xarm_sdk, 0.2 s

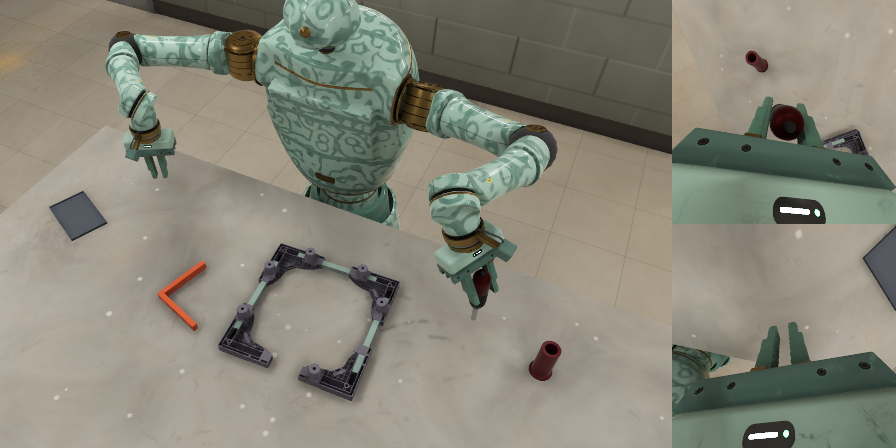R 426 -329 121, -1 0 -100, 50 -86 -1, 15. L 539 511 273, 3 41 -91, 82 -53 -21, 32. Base. Camera 1201 548 1134, -60 -30 -74, -44 90 0
right.set_servo_cartesian([425.9, -328.6, 120.8, -179.6, 0.1, 30.3])
right.set_gripper_position(114)
left.set_servo_cartesian([539.2, 511.4, 273.1, -166.8, -20.5, 52.3])
left.set_gripper_position(245)
base.move(0.0, 0.0, 0.0)

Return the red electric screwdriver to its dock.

right.set_servo_cartesian([426.9, -328.9, 122.1, -179.6, 0.1, 30.3])
left.set_servo_cartesian([522.6, 561.7, 278.0, -170.4, -24.4, 71.0])
left.set_gripper_position(167)
base.move(0.2, 0.0, 0.0)
